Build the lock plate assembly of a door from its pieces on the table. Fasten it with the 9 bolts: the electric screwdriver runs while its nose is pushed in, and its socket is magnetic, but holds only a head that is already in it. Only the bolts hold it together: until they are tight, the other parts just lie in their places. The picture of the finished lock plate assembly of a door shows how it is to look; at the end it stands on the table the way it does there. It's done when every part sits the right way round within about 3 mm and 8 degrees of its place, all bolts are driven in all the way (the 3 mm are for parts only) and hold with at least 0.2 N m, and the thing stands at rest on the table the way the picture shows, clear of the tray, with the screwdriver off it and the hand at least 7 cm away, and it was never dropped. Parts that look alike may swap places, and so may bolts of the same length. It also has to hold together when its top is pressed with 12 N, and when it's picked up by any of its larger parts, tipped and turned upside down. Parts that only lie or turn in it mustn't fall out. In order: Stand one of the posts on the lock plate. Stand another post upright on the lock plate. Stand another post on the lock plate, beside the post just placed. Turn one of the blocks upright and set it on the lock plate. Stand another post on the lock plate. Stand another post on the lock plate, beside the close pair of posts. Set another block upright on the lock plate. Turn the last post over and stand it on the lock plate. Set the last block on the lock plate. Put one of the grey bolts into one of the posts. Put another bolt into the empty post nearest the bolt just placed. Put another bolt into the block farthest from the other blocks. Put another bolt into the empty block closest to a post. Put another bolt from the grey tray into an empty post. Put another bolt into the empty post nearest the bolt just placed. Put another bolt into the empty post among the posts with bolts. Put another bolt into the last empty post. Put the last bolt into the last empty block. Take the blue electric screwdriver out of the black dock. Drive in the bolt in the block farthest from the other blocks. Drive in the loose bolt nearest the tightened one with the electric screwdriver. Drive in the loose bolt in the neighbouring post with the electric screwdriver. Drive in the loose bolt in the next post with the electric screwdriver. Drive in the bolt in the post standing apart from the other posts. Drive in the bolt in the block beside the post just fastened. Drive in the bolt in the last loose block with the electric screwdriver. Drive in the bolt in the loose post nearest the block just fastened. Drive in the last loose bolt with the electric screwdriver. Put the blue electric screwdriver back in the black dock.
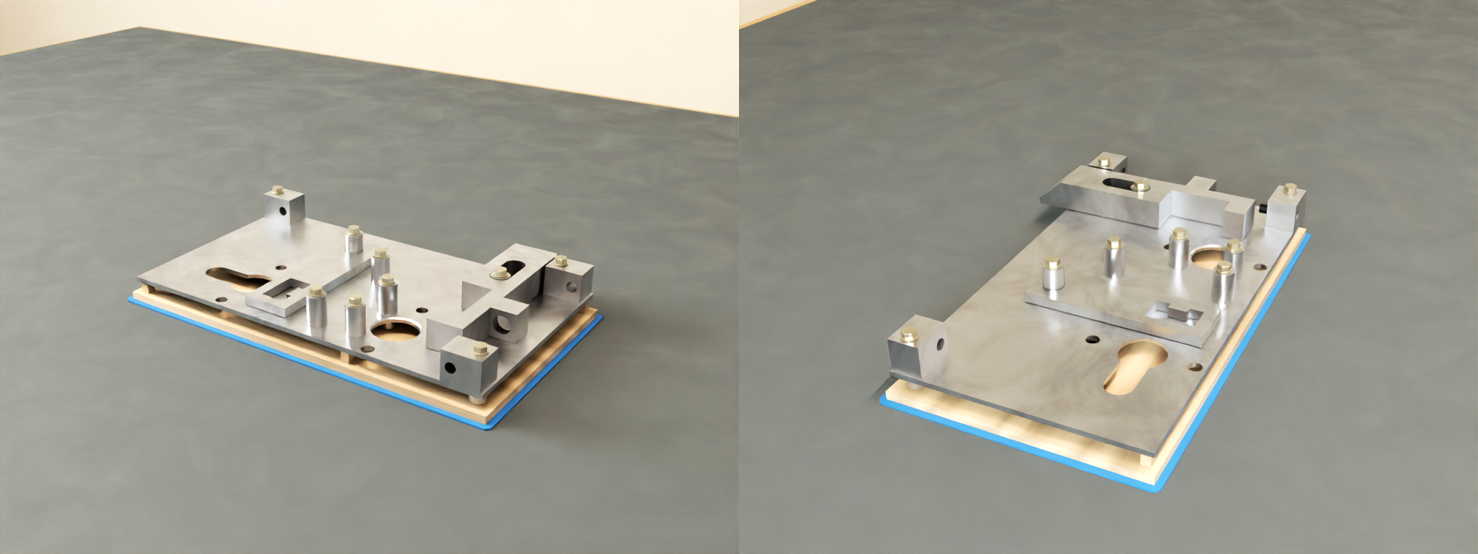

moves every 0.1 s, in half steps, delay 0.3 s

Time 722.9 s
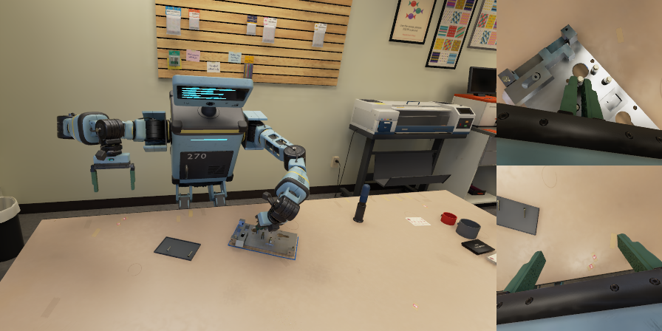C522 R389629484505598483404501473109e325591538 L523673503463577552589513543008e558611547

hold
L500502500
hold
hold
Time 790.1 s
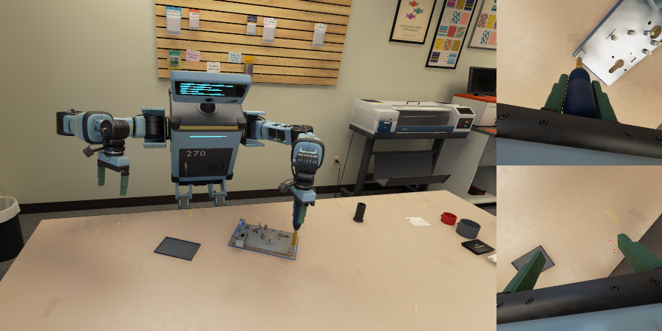C522 R386630484491598485414500550110e327586535 L555642475501600500473500596034e564588552

L500500500
L500500500
hold
hold
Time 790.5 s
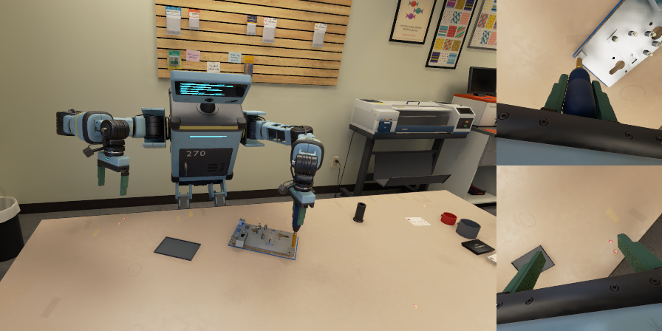C522 R386630484491598485414500550110e327586535 L554644475501600500473501596034e564588552

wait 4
L500500500
L503502501
L503502501
hold
L500500500
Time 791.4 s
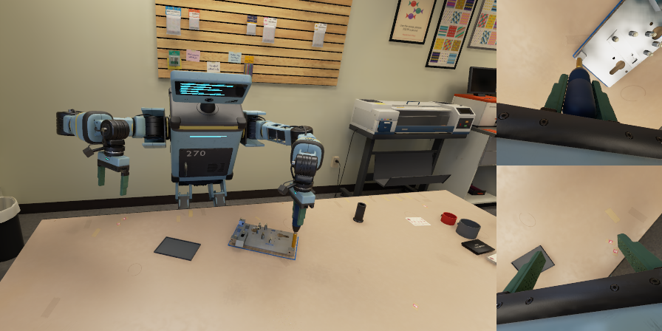C522 R386630484491598485414500550110e327586535 L554644475501600500473501596034e564589552

L500502500
L500502500
L500498500
hold
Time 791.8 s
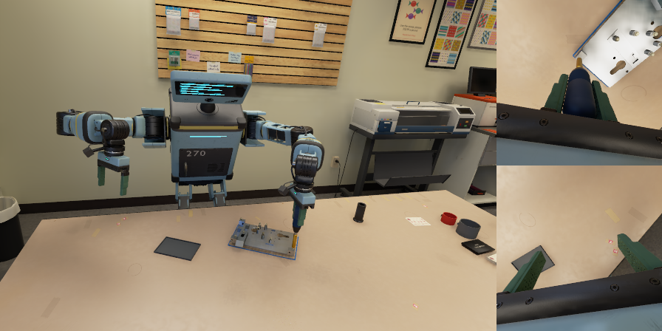C522 R386630484491598485414500550110e327586535 L555645475501600500473501596034e564589552

hold
hold
hold
hold
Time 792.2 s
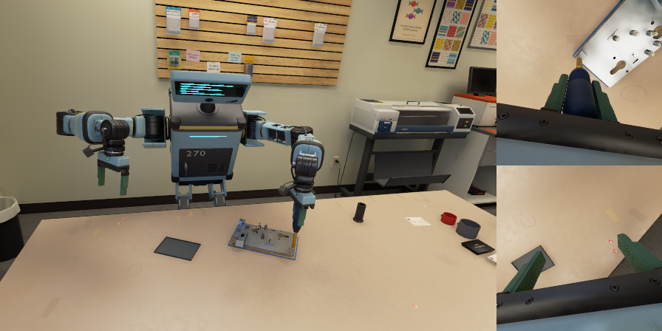C522 R386630484491598485414500550110e327586535 L555645475501600500473500596034e564589552

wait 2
L498496501
hold
L498498501
hold
L500500500
L500502500
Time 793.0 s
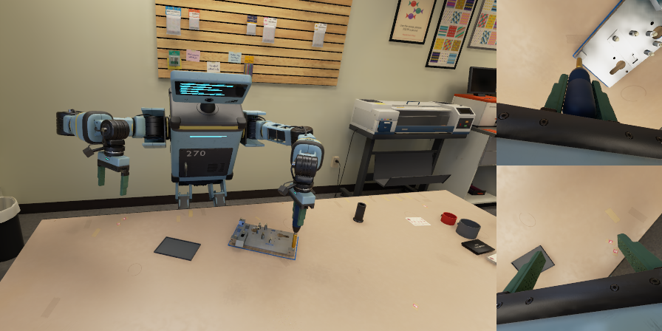C522 R386630484491598485414500550110e327586535 L555645475501600500474501596034e564589552

hold
L500498500
L500498500
hold
hold
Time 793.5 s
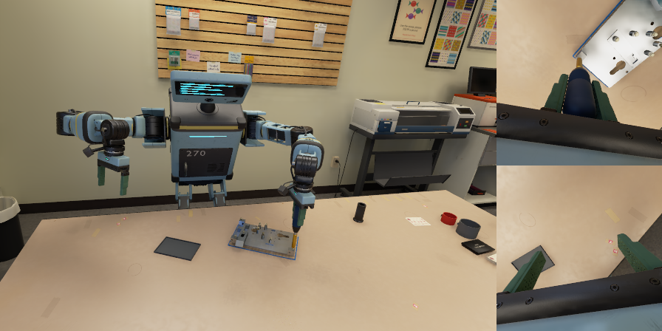C522 R386629484491598485414500550110e327586535 L555645475501600500473501596034e564589552

hold
hold
hold
hold
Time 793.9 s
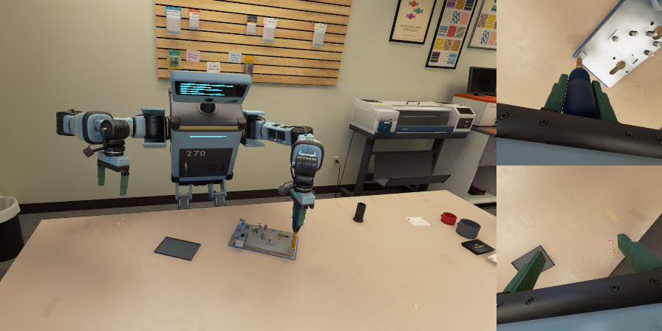C522 R386630484491598485414500550110e327586535 L555645475501600500474501596034e564589552

L501496502
hold
L501498502
L501500502
L501502502
hold
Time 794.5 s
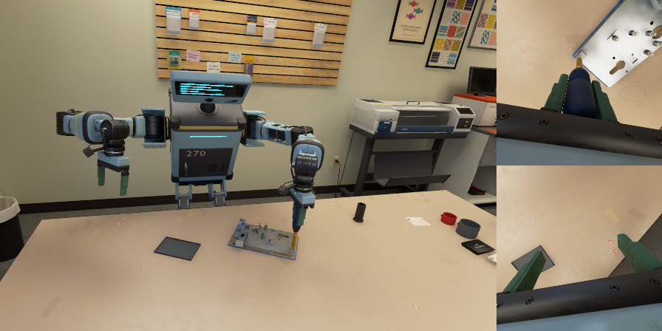C522 R386630484491598485414500550110e327586535 L555645475501600500473501596034e564589552

L500502500
L498504501
L500498500
hold
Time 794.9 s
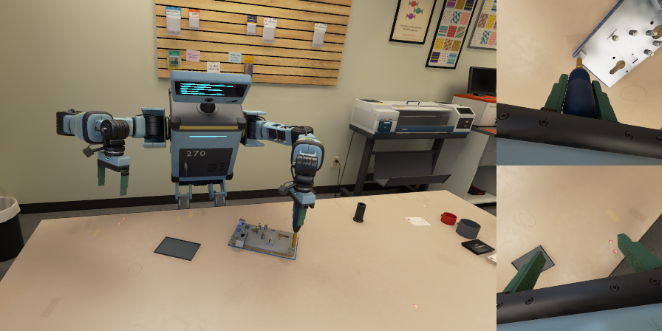C522 R386629484491598485414500550110e327586535 L555645476501600499473501596034e564589552

L500498500
hold
hold
hold
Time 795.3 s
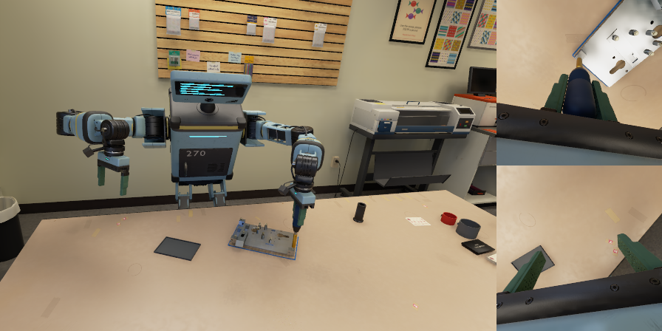C522 R386630484491598485414500550110e327586535 L555645476501600500473501596034e564589552

hold
hold
hold
hold
L500492500
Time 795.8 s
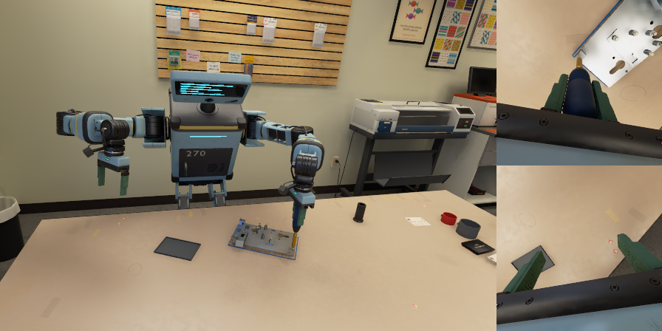C522 R386630484491598485414500550110e327586535 L555645476501600500473501596034e564589552

L501484502
L498472501
L497464499
L499472498
L503492501
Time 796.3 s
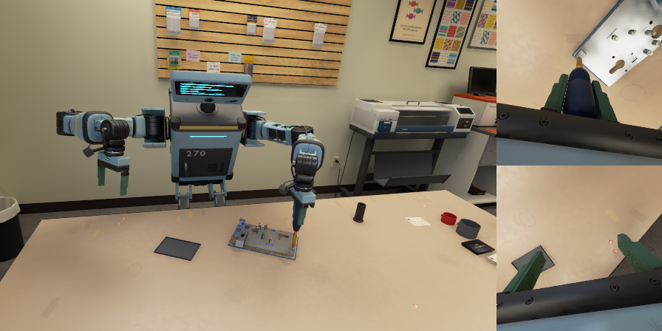C522 R386630484491598485414500550110e327586535 L555643476501600500473501596034e564588552

L503504501
hold
hold
hold
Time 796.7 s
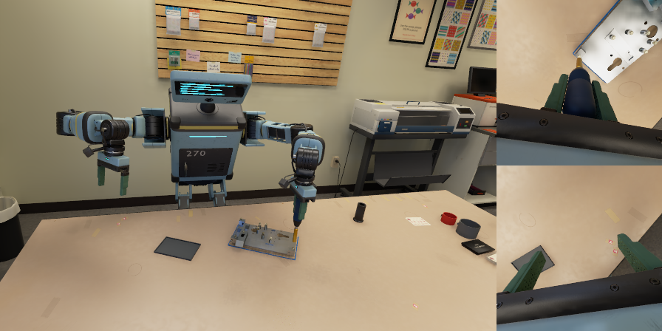C522 R386630484491598485414500550110e327586535 L555639476501600500473501596034e564586552

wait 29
L498500501
L497504499
L497508499
L500508500
L501508502
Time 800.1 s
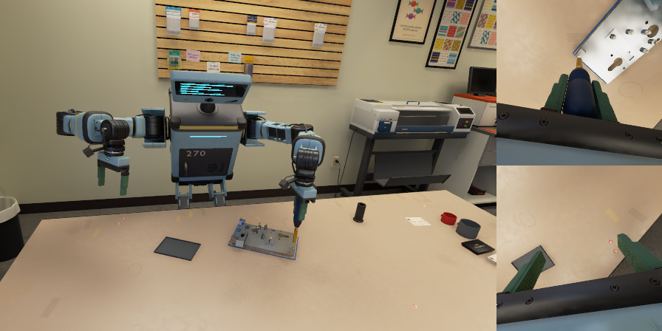C522 R386630484491598485414500550110e327586535 L555639476501600500473501596034e564586552

L503508501
L501508502
L500506500
L500506500
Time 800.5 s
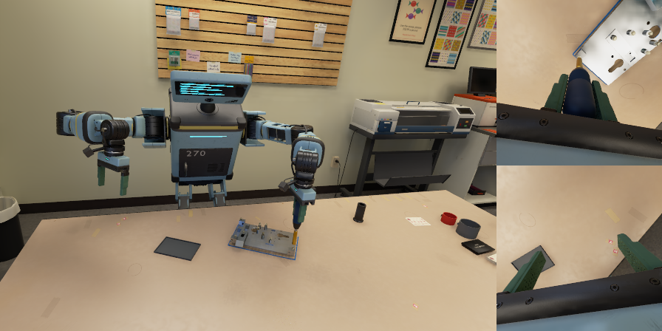C522 R386630484491598485414500550110e327586535 L555642476501600500473501596034e564587552

L499504498
L499502498
hold
L498500501
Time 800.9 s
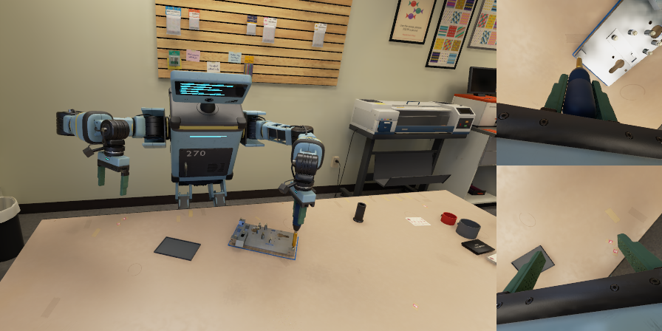C522 R386630484491598485414500550110e327586535 L555643476501600500473501596034e564588552

hold
hold
hold
hold
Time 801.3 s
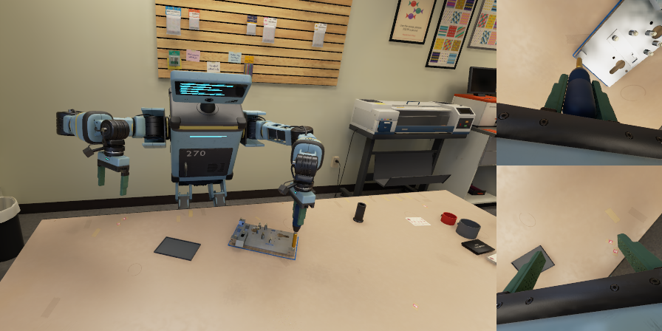C522 R386630484491598485414500550110e327586535 L555644475501600500474501596034e564589552

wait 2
L500500500
L500502500
L500504500
hold
L500500500
L500500500
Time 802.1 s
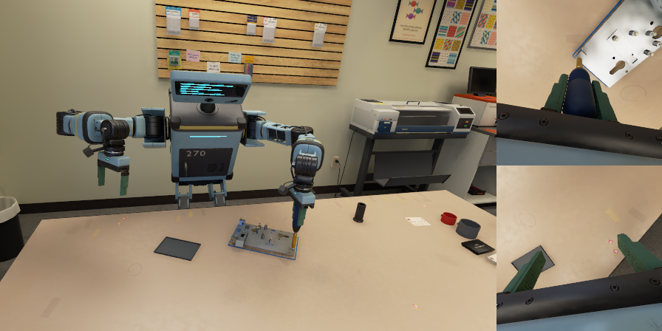C522 R386630484491598485414500550110e327586535 L555645475501600500473501596034e564589552

L498502501
L498502501
hold
hold
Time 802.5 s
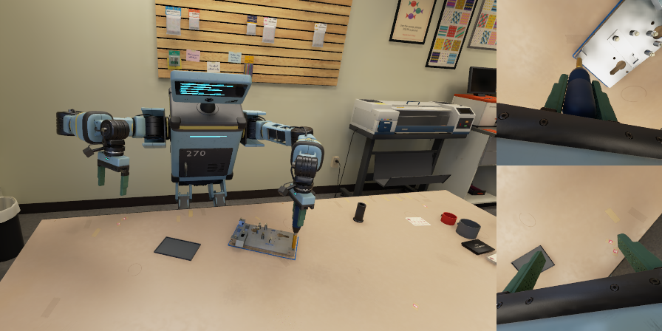C522 R386630484491598485414500550110e327586535 L555645475501600500473501596034e564589552

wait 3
L500504500
L500508500
L498510501
L498510501
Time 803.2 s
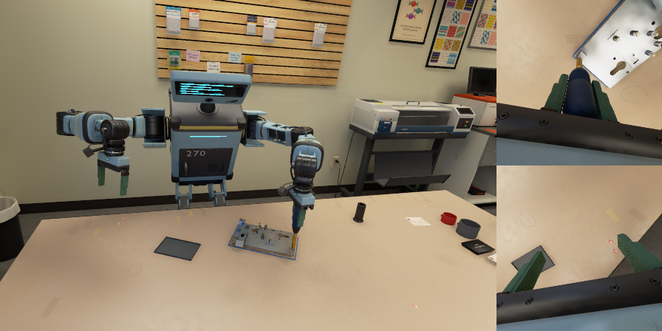C522 R386630484491598485414500550110e327586535 L555646475501600499473501596034e564589552

L498512501
hold
L499510498
L499510498
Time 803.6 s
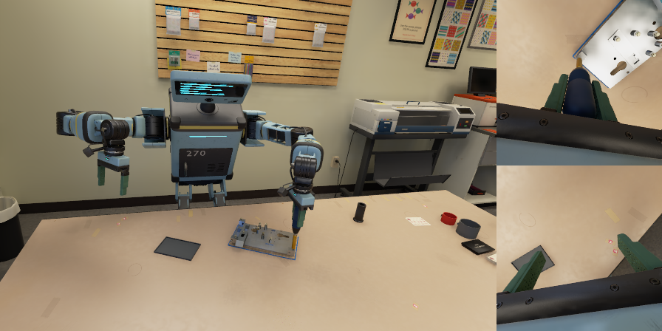C522 R386629484491598485414500550110e327586535 L555646475502600499473501596034e564590552

L500512500
L500512500
hold
L498512501
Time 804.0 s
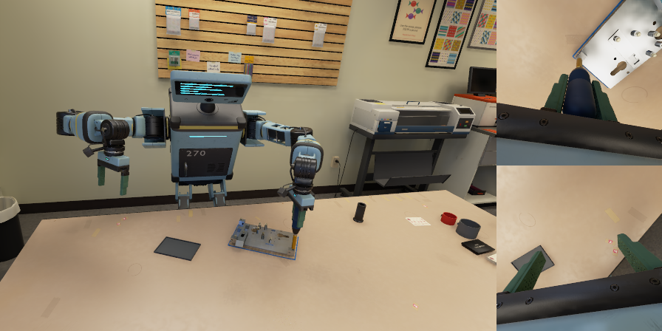C522 R386629484491598485414500550110e327586535 L555647475502600500473501596034e564590552

hold
hold
hold
hold
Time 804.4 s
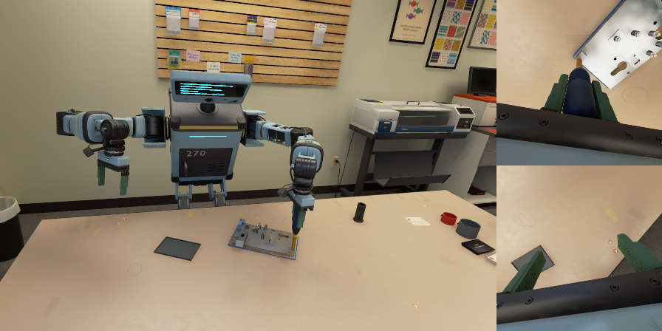C522 R386629484491598485414500550110e327586535 L555647475502600499473501596034e564590552

Le504524500
hold
L500512500
hold
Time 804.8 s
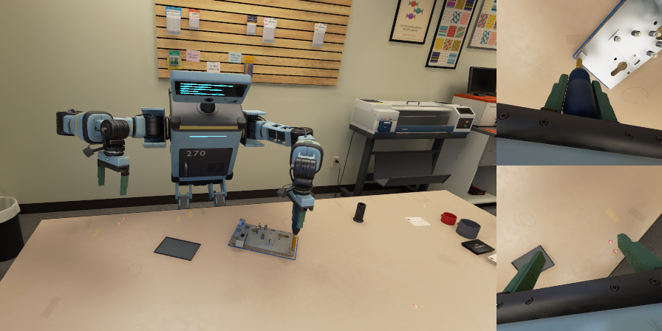C522 R386629484491598485414500550110e327586535 L555647475502600499473501596034e564590552

hold
L497512499
hold
L498512501
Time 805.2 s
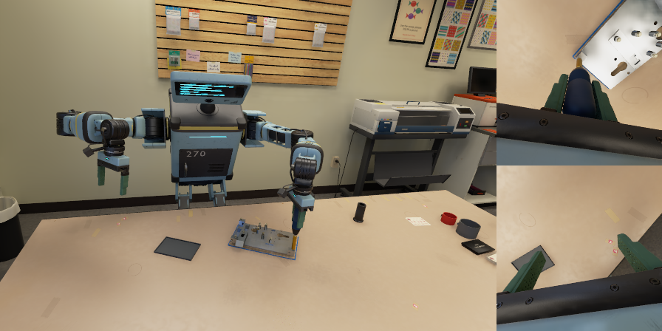C522 R386629484491598485414500550110e327586535 L555647475501600499473501596034e564593552

L500512500
hold
hold
L497512499
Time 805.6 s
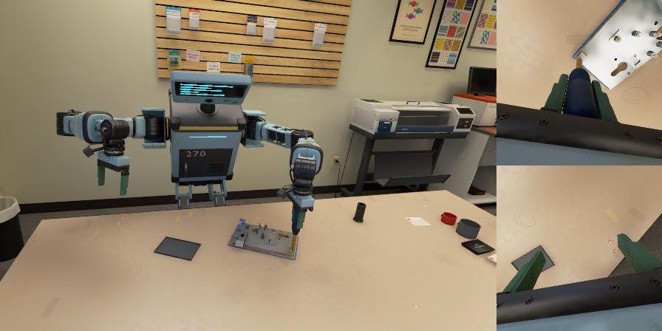C522 R386629484491598485414500550110e327586535 L555648475502600499473501596034e564593552

hold
L498512501
hold
L500512500
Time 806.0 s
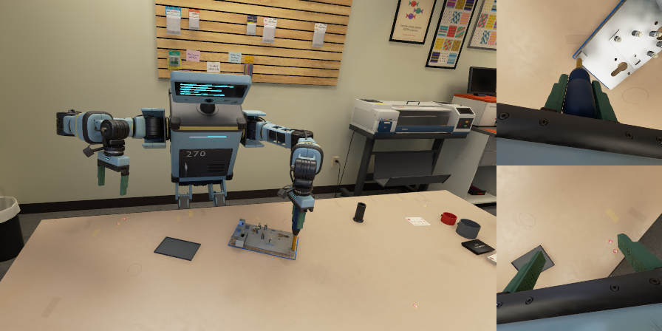C522 R386629484491598485414500550110e327586535 L555648475502600500473501596034e564593552

hold
L497512499
hold
L498512501
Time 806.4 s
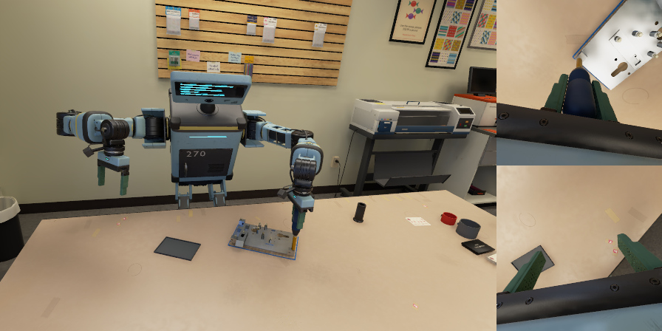C522 R386629484491598485414500550110e327586535 L555648475501600499473501596034e565593552

hold
L498514501
hold
hold
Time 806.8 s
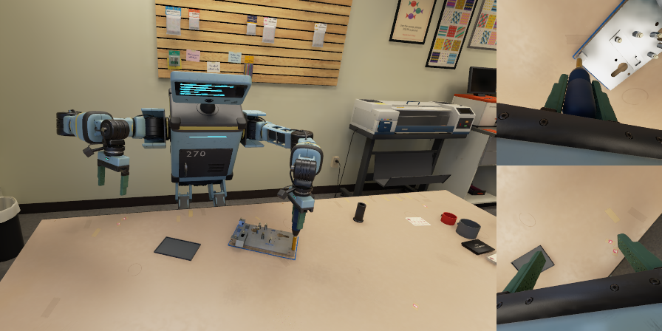C522 R386629484491598485414500550110e327586535 L555648475502600499473501596034e564593552

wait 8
L497510499
L499502498
L496488501
L491470505
L479454512
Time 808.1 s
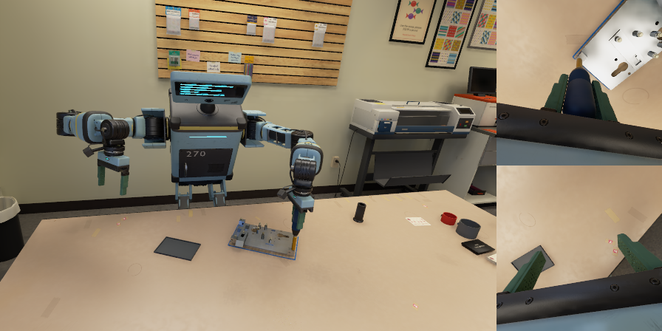C522 R386629484491598485414500550110e327586535 L555648475502600499473501596034e564593552

L459446526
L442462534499500503500
L436478539
L436490539
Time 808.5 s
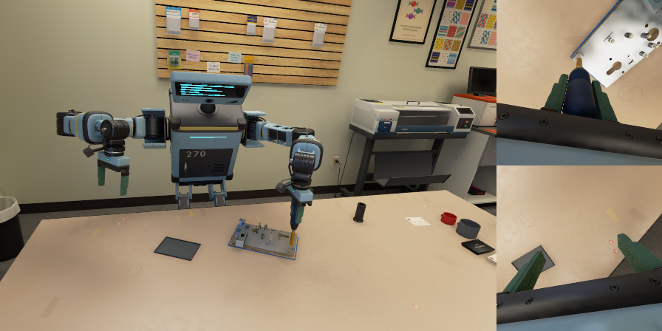C522 R386629484491598485414500550110e327586535 L552641477501600499473501596034e565590552

L442498534
L454506526
L474510516
L490512508
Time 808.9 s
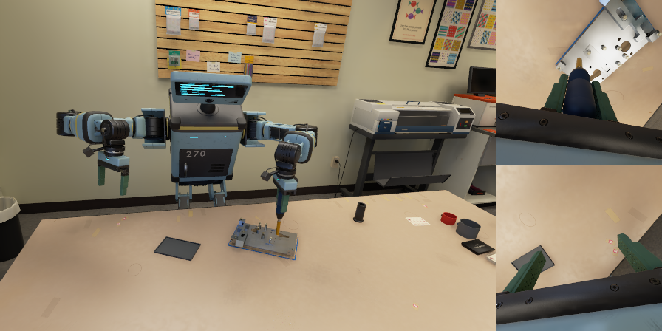C522 R386629484491598485414500550110e327586535 L538637485500600499473501596034e569587556

hold
hold
hold
hold
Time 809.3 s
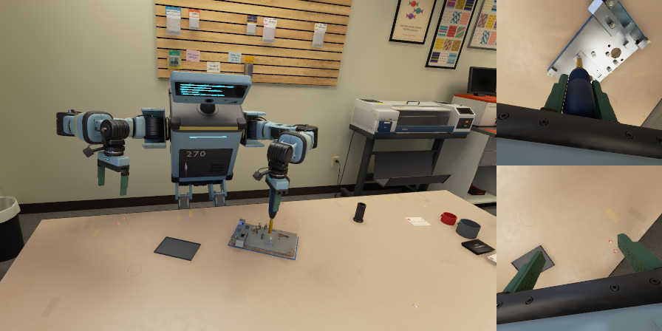C522 R386629484491598485414500550110e327586535 L533640488500600499473501596034e569588557

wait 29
L504498500
L510498503
L508500504
L503502503
L501504502
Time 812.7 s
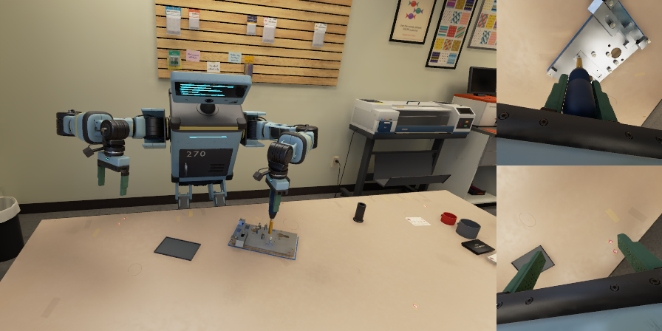C522 R386630484491598485414500550110e327586535 L534640488500600499474501596034e570588557

L501506502
L501506502
L501506502
L498508501
